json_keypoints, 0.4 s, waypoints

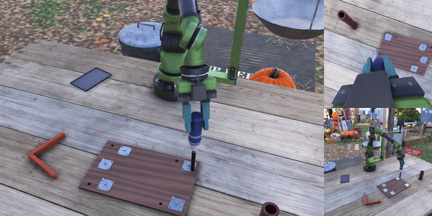R 390 195 961, 31 19 -93, 50 -86 -1, 34. Camera 966 331 1502, -72 -29 -64, -36 93 -1
{"arm": {"points": [352.5, 172.4, 1073.2, 376.1, 218.1, 961.4, 403.3, 171.4, 961.1]}}

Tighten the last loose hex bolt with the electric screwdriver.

{"arm": {"points": [351.3, 173.3, 1067.2, 383.9, 204.3, 955.5, 394.1, 186.6, 955.4]}}
